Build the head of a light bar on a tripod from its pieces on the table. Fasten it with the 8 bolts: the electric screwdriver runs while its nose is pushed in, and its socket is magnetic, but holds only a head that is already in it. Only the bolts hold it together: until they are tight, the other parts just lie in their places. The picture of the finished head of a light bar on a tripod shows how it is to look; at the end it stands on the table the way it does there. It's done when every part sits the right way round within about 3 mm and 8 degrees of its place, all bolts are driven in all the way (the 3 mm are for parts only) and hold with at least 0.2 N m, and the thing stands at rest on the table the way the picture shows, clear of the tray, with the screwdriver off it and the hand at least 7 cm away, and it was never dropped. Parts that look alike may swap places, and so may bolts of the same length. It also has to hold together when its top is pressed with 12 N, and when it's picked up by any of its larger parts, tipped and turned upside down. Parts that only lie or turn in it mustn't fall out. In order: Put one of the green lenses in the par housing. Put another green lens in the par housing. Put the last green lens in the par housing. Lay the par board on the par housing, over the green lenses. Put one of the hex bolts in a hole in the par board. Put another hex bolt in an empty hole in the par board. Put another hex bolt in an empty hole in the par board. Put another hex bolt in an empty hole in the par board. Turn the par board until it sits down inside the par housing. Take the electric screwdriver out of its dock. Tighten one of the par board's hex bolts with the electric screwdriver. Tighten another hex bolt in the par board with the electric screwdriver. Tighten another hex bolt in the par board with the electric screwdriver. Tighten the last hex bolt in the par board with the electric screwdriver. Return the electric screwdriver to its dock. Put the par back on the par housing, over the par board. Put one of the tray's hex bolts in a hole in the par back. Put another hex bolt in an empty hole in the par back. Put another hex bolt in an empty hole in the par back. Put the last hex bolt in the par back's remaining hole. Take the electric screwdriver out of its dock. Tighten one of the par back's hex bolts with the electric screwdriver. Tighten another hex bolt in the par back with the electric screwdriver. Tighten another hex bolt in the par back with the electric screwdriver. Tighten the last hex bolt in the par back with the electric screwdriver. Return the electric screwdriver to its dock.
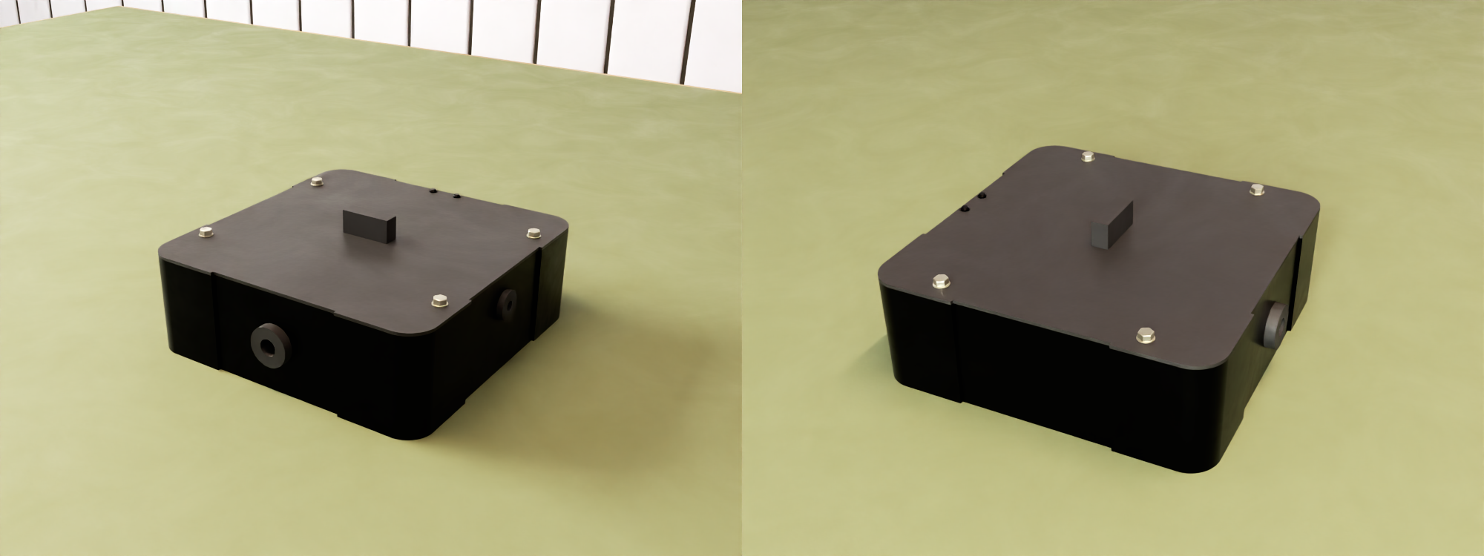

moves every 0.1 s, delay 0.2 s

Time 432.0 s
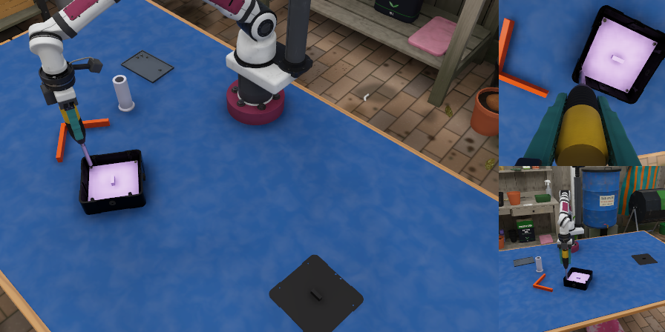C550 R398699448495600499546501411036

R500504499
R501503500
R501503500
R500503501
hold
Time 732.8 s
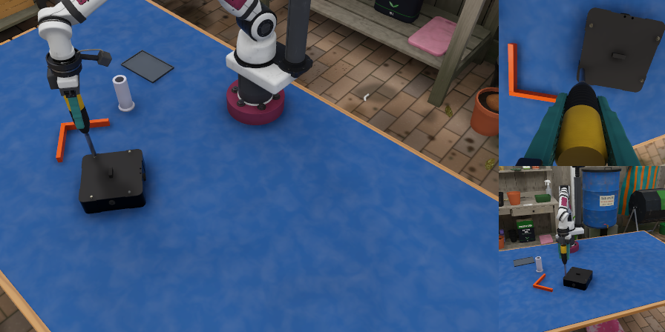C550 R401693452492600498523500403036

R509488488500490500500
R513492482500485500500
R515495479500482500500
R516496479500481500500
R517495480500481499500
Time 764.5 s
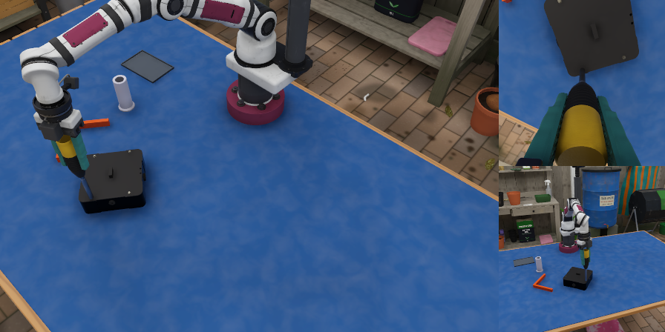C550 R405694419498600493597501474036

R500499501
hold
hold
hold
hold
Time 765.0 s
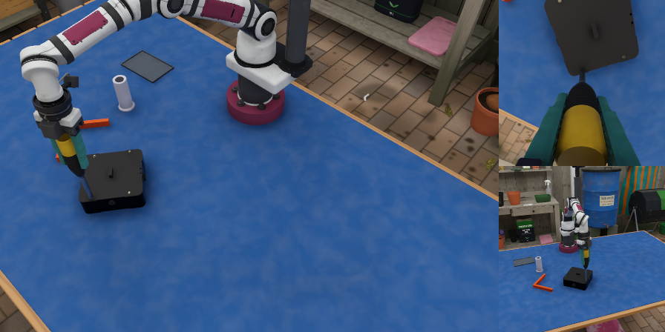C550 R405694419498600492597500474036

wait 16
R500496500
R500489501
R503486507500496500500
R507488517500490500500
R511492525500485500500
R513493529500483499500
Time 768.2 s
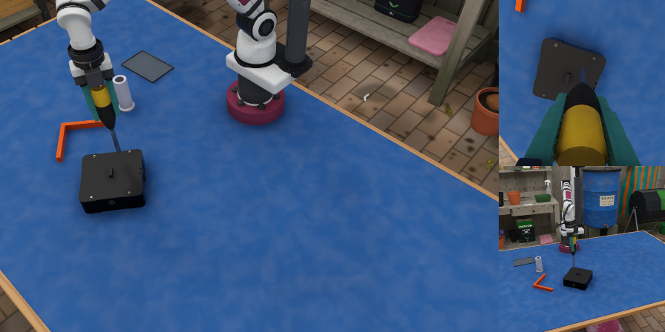C550 R419685448502600492592501538036

R506499510501493499500
R503499505
hold
hold
hold
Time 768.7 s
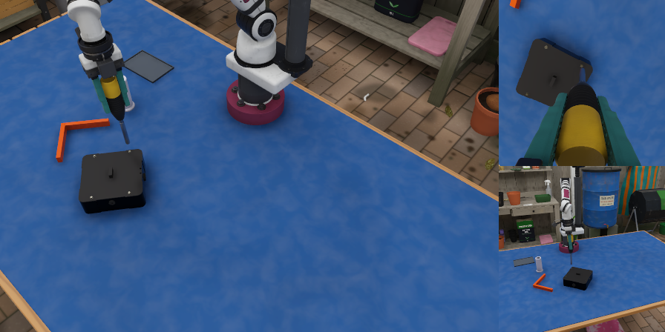C550 R422685454504600493586500550036

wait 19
R500504500
R500509500
R500511500
R501509500
R501505500
hold
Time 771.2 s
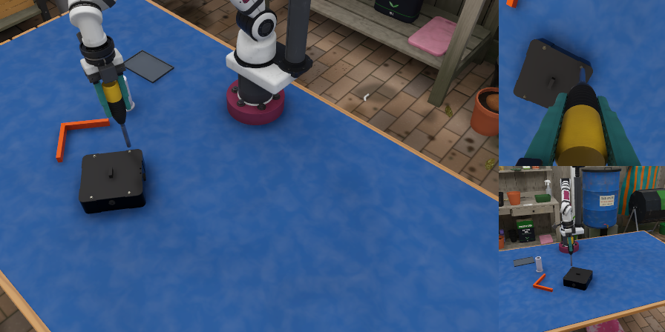C550 R422689454504600493586500550036

hold
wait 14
R499500500
R498503500
R497505500
hold
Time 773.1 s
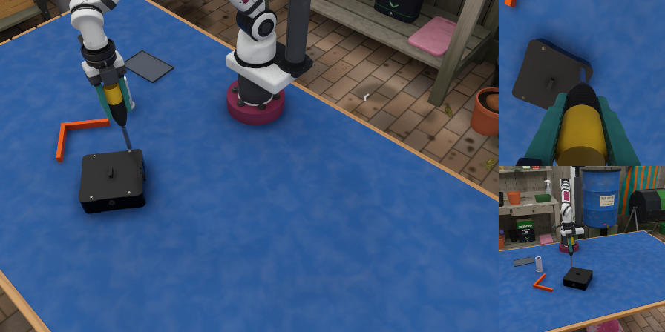C550 R422690454504600493586500550036

hold
R500499500
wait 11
R500500500
R500502500
R500503500
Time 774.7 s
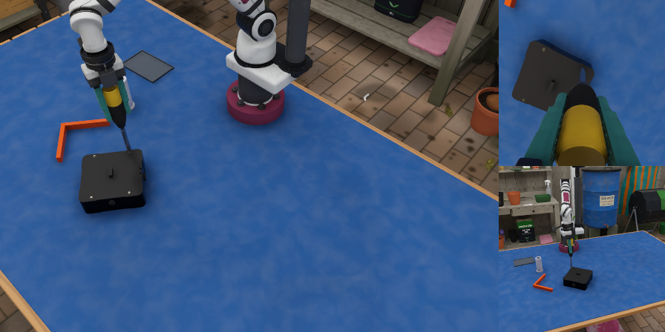C550 R421692454504600493586500550036

R500504500
R500505500
R500505500
R500505500
hold
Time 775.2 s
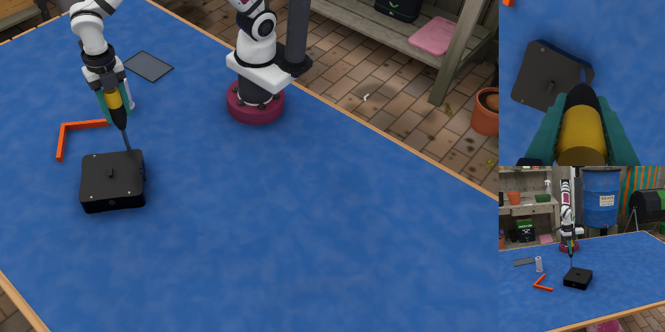C550 R422693454504600493587500550036

hold
hold
R500503500
R500504500
hold
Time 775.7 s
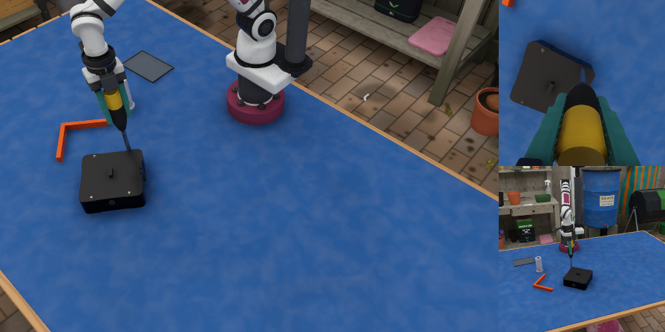C550 R421694454504600493587500550036

R501504500
hold
hold
R500504500
hold
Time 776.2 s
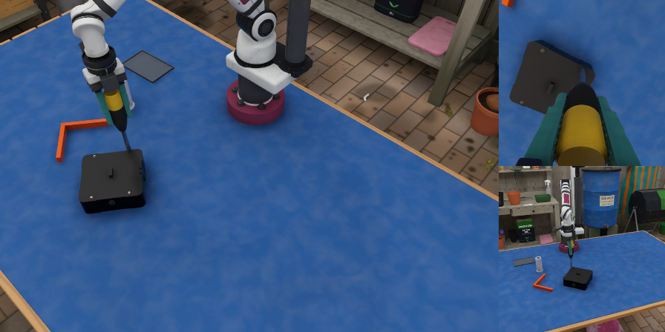C550 R422694454504600493587500550036

R500504500
R500504500
hold
R501505500
hold
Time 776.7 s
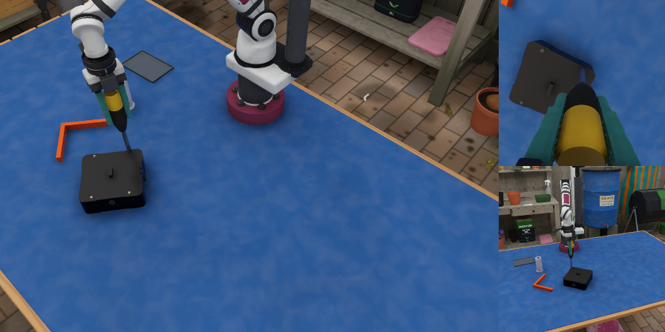C550 R421695454504600493587500550036

R500504500
R500504500
hold
hold
hold
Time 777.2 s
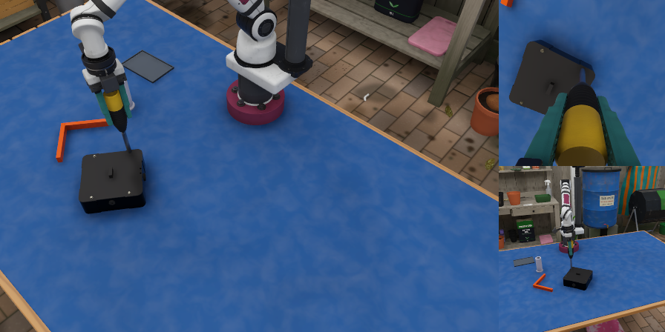C550 R421695454504600493587500550036

R500505500
hold
hold
R501504500
hold
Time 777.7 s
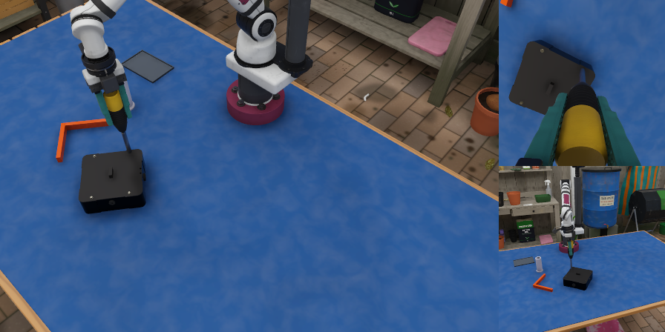C550 R421695454504600494587500550036

hold
R500504500
R500505500
hold
hold
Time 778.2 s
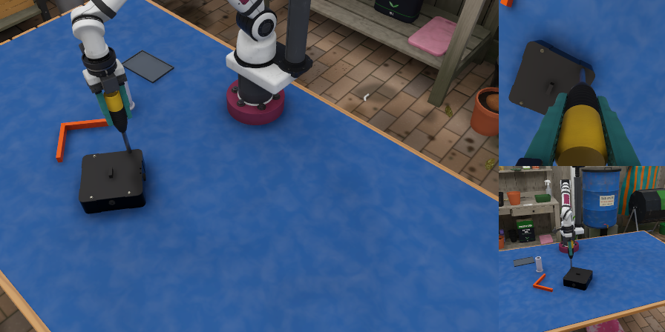C550 R421695454504600494587500550036

hold
R500504500
hold
hold
hold
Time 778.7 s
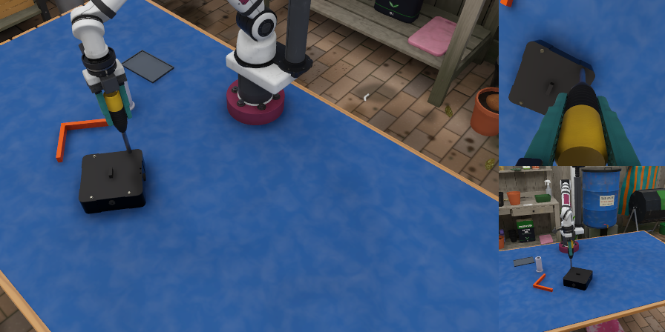C550 R421695454504600493586500550036

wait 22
R501502500
R501500500
R501499500500497500500
R500498500500495500500
R500498500500495500500
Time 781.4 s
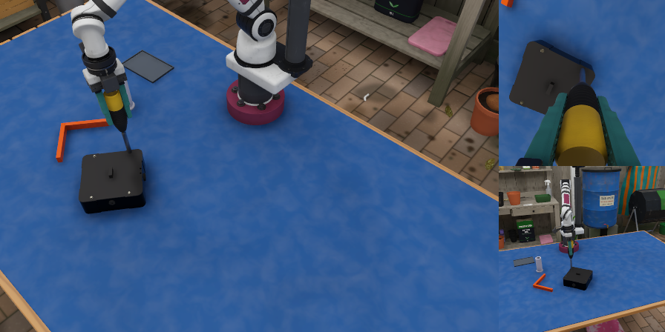C550 R422695454504600493586500550036

R499498499
R500497499
R501497499
R502497500
R501497501
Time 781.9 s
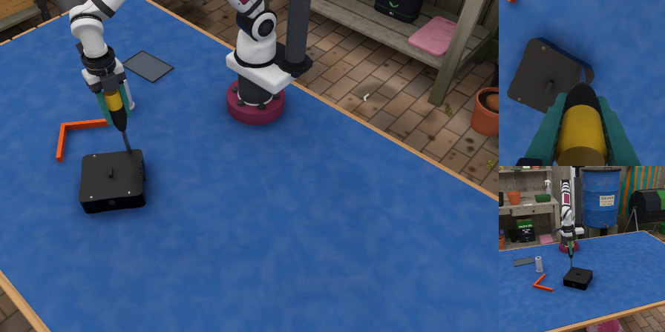C550 R422694454504600494584500555036

R499498502
hold
R498499500
R499498498
R500498498
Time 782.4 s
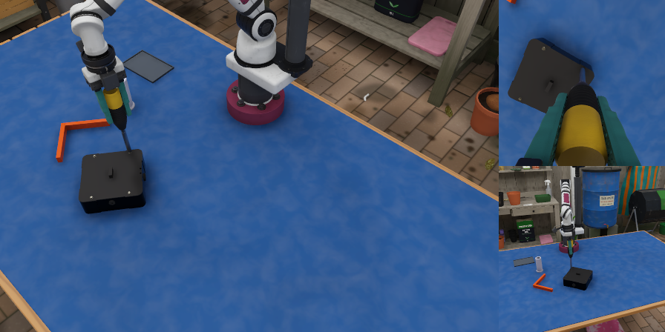C550 R421693454504600494584500555036

R502498498
R501499500
R500499501
hold
hold
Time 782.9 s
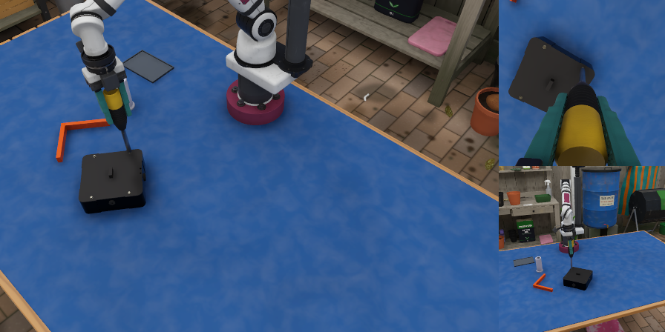C550 R422693454504600494584500555036

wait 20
R500498501
R499493501
R498487503
R493485512
R487487525
R485488536
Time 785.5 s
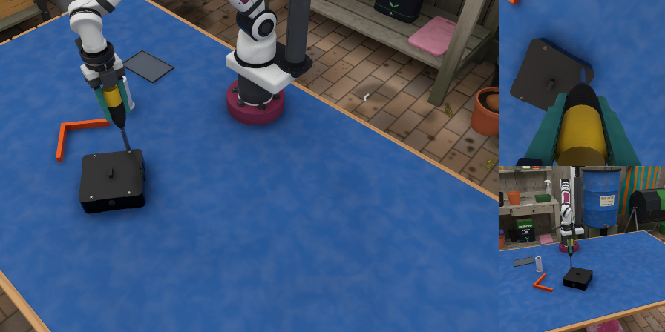C550 R421691454504600494584500555036

R485489543500500500500
R487489547
R488488549
R489487549
R488488548
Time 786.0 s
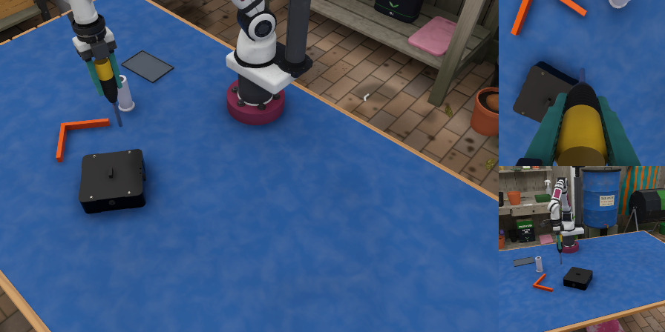C550 R414685472504600492584501555036

R489488549
R490488550
R493491548
R495496543
R498501533
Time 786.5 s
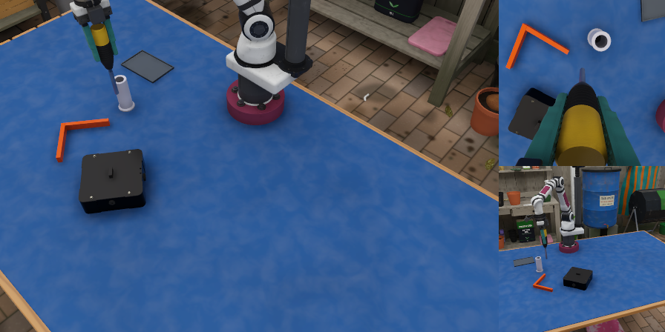C550 R409679495504600492584501555036

R499504520
R500504509
hold
hold
R500499500
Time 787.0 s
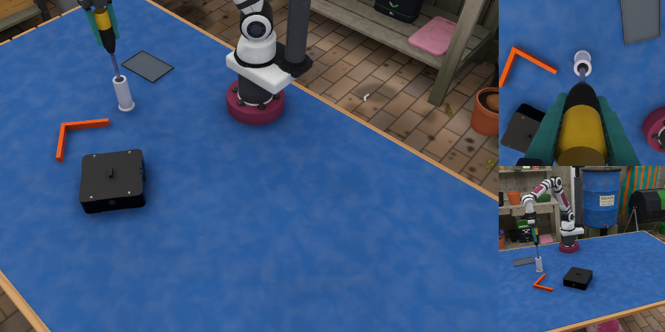C550 R407679511504600493584500555036

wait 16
R501503500
R502509500
R502517500
R501522500
R501526500
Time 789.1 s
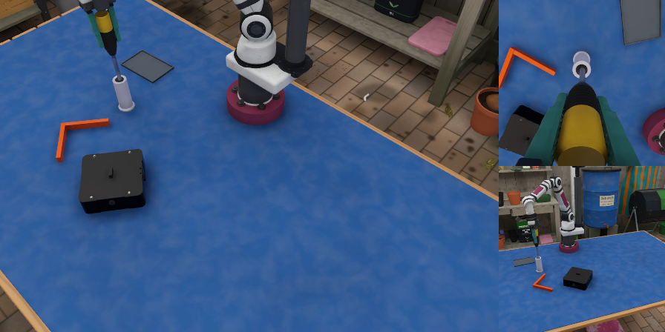C550 R408682512504600494584500555036

R500527500
R500529500
R501528500
R501525501
R500520501
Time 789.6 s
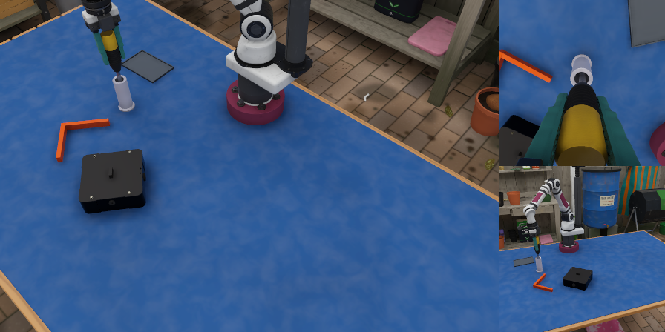C550 R408697511504600493584500555035

R500513501
hold
hold
hold
hold
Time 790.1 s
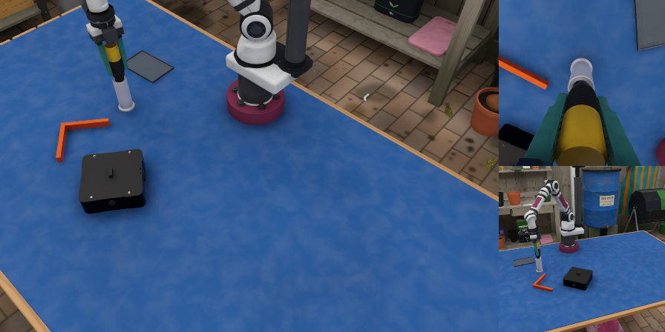C550 R408704512504600493584501555036

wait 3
R500501500
R500502500
R500503499
R501503499
R501504499
R500499500500500500500
R501499500
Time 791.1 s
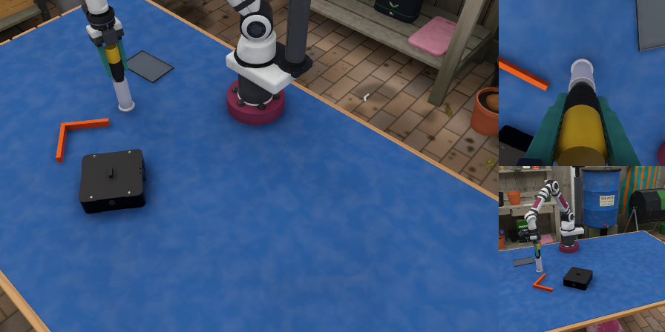C550 R408705512503600494584501555036

hold
hold
R501499500500500499500
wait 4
R501499500499500499514
R501500499
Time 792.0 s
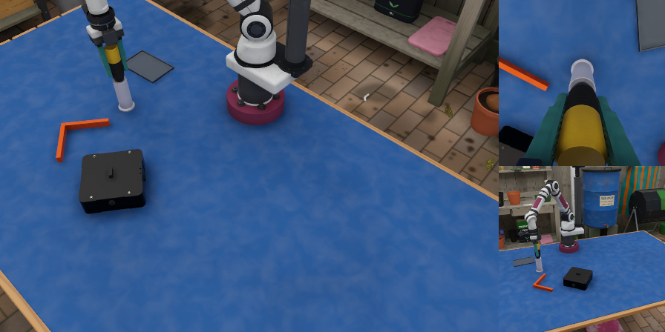C550 R408706512503600494584501555036

hold
hold
hold
hold
hold
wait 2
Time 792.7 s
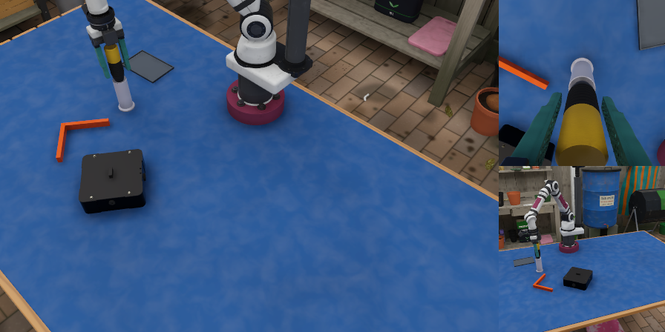C550 R408706511504600493584500555050

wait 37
R500496500
R500489500
R500480500
R501474500
R501469500
R500467500
R500467500
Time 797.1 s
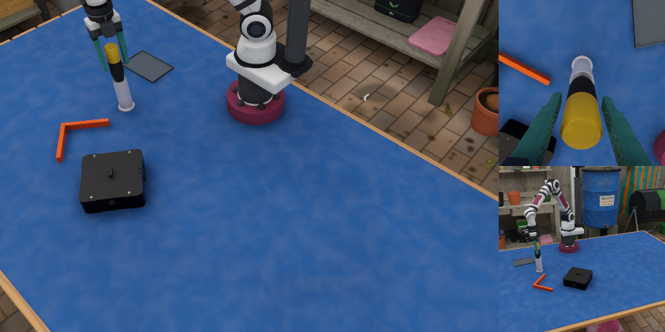C550 R408700511504600493584501555050

R500468500500500499500
R500472500
R500478499
R500487499
hold
